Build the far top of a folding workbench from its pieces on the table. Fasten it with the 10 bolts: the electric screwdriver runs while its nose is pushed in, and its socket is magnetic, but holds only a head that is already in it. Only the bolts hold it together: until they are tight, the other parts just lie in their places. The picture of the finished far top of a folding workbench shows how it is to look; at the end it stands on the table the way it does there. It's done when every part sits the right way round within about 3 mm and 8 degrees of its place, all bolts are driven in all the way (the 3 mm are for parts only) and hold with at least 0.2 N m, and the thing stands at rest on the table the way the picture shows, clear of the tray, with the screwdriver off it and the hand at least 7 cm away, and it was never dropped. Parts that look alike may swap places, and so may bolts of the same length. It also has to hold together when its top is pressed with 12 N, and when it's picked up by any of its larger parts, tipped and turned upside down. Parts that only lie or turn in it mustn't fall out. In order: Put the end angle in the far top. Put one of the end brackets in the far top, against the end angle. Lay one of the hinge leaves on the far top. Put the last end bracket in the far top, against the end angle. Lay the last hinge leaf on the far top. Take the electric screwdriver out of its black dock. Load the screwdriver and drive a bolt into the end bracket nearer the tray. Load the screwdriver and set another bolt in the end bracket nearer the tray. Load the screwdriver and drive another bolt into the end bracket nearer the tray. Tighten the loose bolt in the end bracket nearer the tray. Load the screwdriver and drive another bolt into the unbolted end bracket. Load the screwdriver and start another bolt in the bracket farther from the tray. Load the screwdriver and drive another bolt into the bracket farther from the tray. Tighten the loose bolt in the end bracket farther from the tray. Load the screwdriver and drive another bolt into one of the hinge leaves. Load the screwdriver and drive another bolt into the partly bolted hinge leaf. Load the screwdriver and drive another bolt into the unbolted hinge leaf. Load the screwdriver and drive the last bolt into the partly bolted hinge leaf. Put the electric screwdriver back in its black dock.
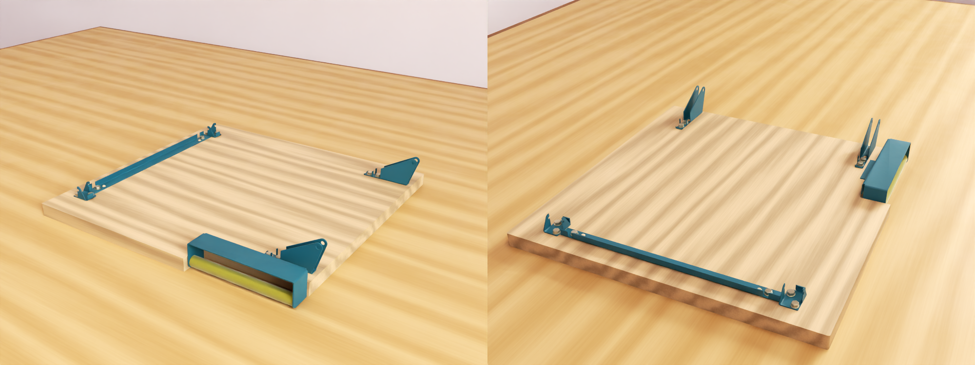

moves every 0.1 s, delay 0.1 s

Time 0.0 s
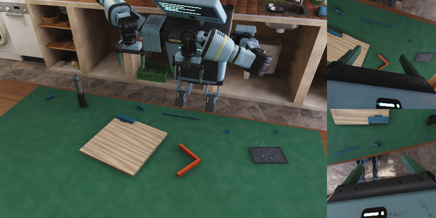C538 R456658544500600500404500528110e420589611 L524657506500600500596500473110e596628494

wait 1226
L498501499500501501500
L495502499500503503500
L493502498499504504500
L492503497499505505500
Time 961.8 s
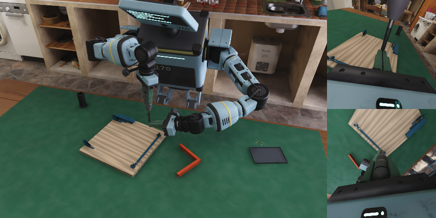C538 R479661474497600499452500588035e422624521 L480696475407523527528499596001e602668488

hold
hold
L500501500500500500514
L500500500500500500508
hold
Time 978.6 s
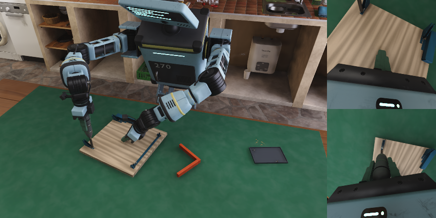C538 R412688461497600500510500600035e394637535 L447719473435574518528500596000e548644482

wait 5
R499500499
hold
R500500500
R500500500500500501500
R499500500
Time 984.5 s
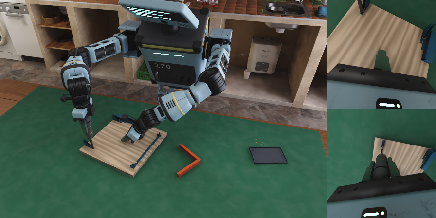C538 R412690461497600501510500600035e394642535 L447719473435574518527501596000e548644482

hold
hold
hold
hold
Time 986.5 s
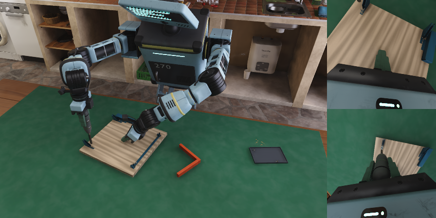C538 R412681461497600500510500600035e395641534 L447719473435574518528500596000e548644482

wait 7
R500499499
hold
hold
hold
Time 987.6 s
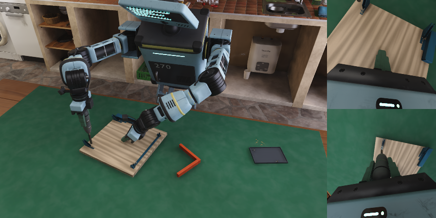C538 R412681461497600500510500600035e395641534 L447719473435574518528500596000e548644482

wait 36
R502498501 L500500501500500499514
R507496502 L501495502500500499512
R516492504 L501486502
R526488506500499500500 L502476501500499500500
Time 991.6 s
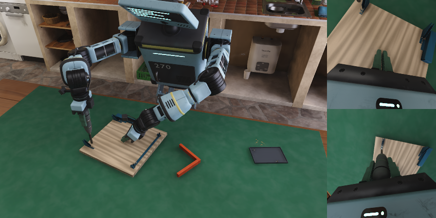C538 R413681461497600500510500600035e395641534 L447719473436575518528500596012e548643482

R535486507e506490496 L507473501502497499500
R541485509500498500500e507485495 L516477499504495497500
R545484510e510481494 L528486498507491494500e518475499
R546483510501499500500e514480493 L540495498510486491500
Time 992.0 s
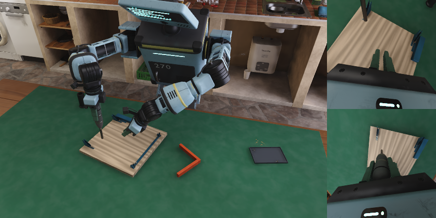C538 R428675464497600500508500600035e397637532 L450708473437575517523497597012e553634482

R546479508500498499500 L546498495511482491500
R544484509e518480492 L551505496513480489500
R544482509500498500500 L552502495513480489500e526476505
R545479510e522482491 L551498495511479489500e529480506
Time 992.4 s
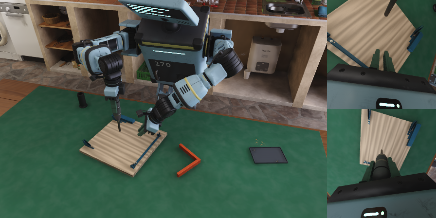C538 R448668468497600501506499600035e404629529 L471708472444581515496479598012e563621483

R544485511501498500500 L554503497512479488500e533488506
R540479508e523475495 L552496493510479490500e535488506
R535485507500499500500 L551499493509478490500e535492506
R529487506500499500500e518486497 L550501495509478489500e534495507
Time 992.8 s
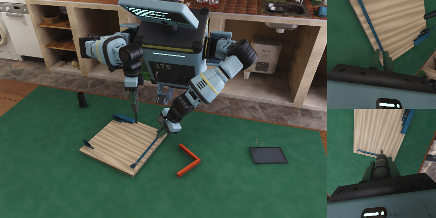C538 R467660473497600501503500600035e415621525 L494708470453587513461466585012e578614485

R521491506 L550502497509478489500e534497508
R514493504 L549499496508477490500e536497510
R508497502500499499500 L550500497508477490500e537501511
R504498500 L551501497507477490500e539505513
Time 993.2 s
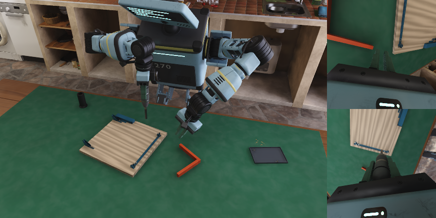C538 R477656475496600500502500600035e421617524 L516708468463592510429465561012e594613489

R501499500500500500500 L553502497506476490500e541509515
L553500497505476491500e542512517
L553499497505476491500e542515519
L553499496504476491500e540520521
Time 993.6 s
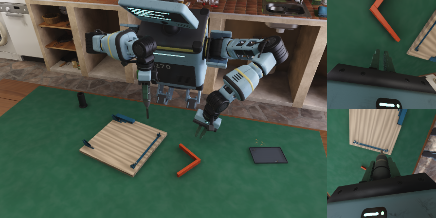C538 R478656475497600500502500600035e422616523 L539708467473596507408472528012e612616496

L553500495504476491500e539524523
L554499495503475491500e536526525
R500498500 L554499495502475491500e532526526
L553498494501475492500e528527525
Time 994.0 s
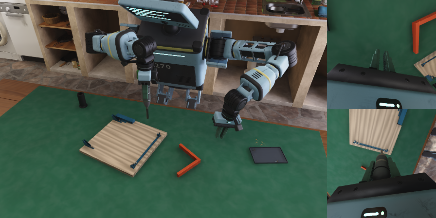C538 R478656475497600500502500600035e422617523 L563708465483598504402484490012e630626506

L552498493501476492500e524525524
L552502494501476492500e519522523
L547504497500478493500
L538503498499482494500
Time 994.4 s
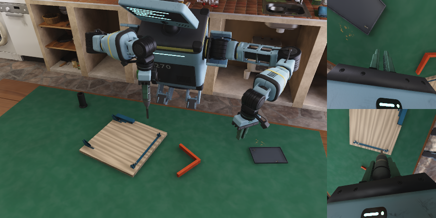C538 R478657475497600501502499600035e422618523 L589709462495600502414496450012e642640520

L526506498499487496500
L514512500500492497500
L506514500
L502512499
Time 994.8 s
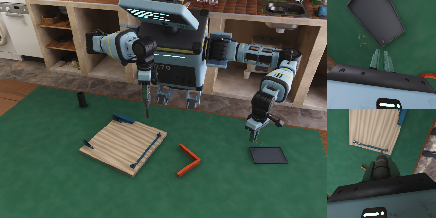C538 R478656475497600500502500600035e422617523 L599711462500600500423500436012e644641523

L500508499
hold
L500501500
hold
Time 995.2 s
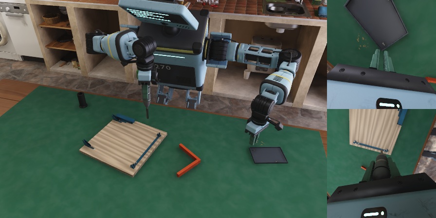C538 R478656475497600500502500600035e422617523 L600715462500600500424500436012e644642522

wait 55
L499501500500499500488
L499503500
L500505500500499500500
L500510500500498500500e499505498
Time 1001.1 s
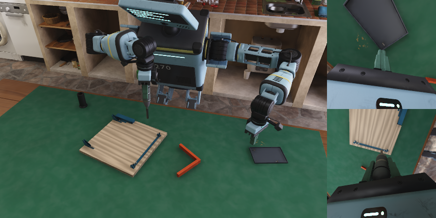C538 R478656475497600500502500600035e422617523 L599716462500600500424500435000e643642522

L499513500501498500500
L499512500
L500509500
L500507501
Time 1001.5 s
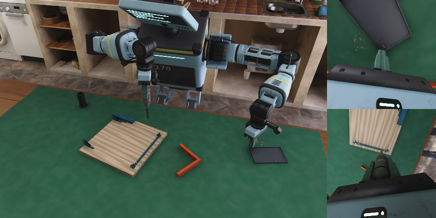C538 R478656475497600500502500600035e422618523 L599720461500600501425501433000e643643520

L500503500
L500502500
hold
L500501501
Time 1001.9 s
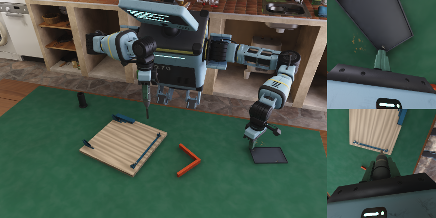C538 R478656475497600500502500600035e422618523 L599723462500600501425501433000e642643520

L500501500
L501501498
L503501496
L504501496
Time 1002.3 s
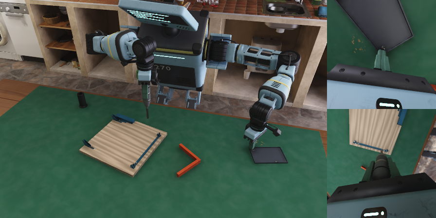C538 R478656475497600500502500600035e422618523 L599723461500600501425501433000e642643520

L505501495
L505501495500499500500
L505501495
L505501495
